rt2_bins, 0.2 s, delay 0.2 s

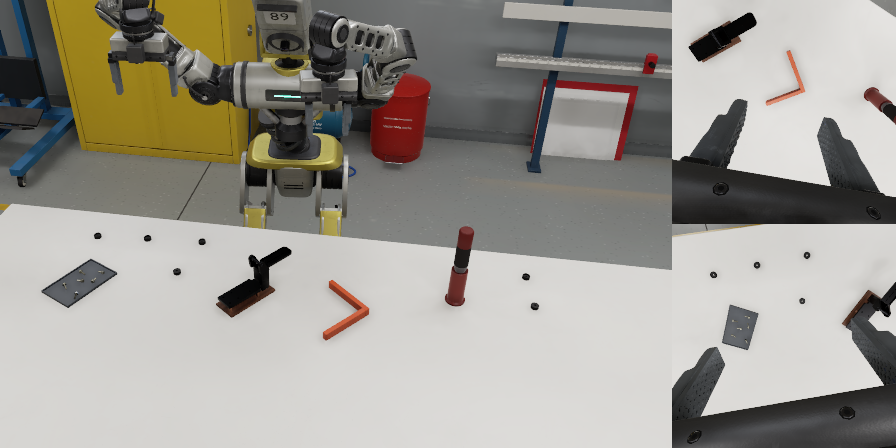R 366 -287 447, 0 0 -100, 0 100 0, 110. L 492 117 429, 0 0 -100, -13 99 0, 62. Base. Camera 1684 150 1055, -81 -1 -59, -3 100 2

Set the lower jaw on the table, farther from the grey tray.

0 128 128 128 128 128 128 0 131 111 99 128 129 186 111 128 128 128
